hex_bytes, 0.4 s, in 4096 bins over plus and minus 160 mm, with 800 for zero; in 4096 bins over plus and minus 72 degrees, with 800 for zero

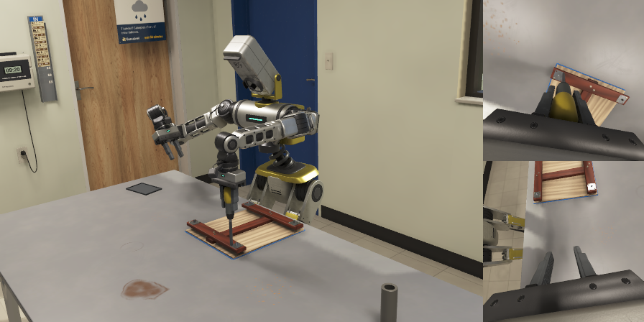R -305 566 2029, 41 82 -40, -70 0 -71, 40. L -68 594 1500, -2 100 -1, -72 -1 69, 34. Base. Camera 1529, -1 29 96, 100 5 0

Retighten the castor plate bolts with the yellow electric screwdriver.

800800800800800800A3C80380A7AD800800800FFE800800800
